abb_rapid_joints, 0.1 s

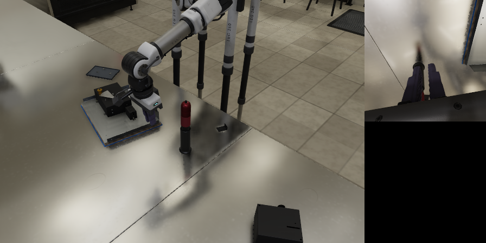R joints -52 109 115 76 63 81 -1, 786 201 190, -15 3 -99, -24 -97 1, 12. Torso joints 686. Base. Camera 1393 738 856, -64 -43 -64, -56 83 0
MoveAbsJ [-52.2,108.9,115.5,75.6,63.4,80.9,-0.8], vmax, fine, tool0;
g_MoveTo 12.1;
Set_torso [685.6];
Set_base [0.0,0.0,0.0];

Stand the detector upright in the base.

MoveAbsJ [-60.0,110.7,109.9,80.6,61.6,84.3,-7.4], vmax, fine, tool0;
Set_base [-0.1,-0.1,0.0];
